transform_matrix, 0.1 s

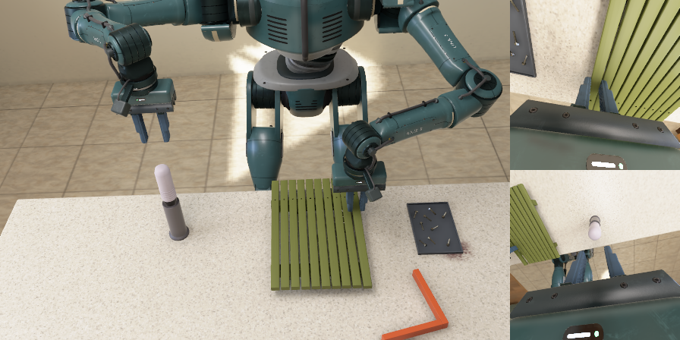R 467 -307 292, 0 0 -100, 2 -100 0, 34. L 446 107 49, -6 0 -100, 4 -100 0, 17. Base. Camera 1299 -4 986, -72 -9 -69, -5 100 -8
right matrix: 1.000 0.022 0.003 0.467 0.022 -1.000 0.004 -0.307 0.003 -0.004 -1.000 0.292; gripper: 0.034
left matrix: 0.997 0.035 -0.062 0.446 0.035 -0.999 -0.002 0.107 -0.062 0.000 -0.998 0.049; gripper: 0.017
base: 0.000 0.000 0.000

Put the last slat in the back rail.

right matrix: 1.000 0.022 0.003 0.468 0.022 -1.000 0.004 -0.307 0.003 -0.004 -1.000 0.292
left matrix: 0.997 0.035 -0.064 0.446 0.035 -0.999 -0.002 0.108 -0.064 0.000 -0.998 0.049; gripper: 0.032
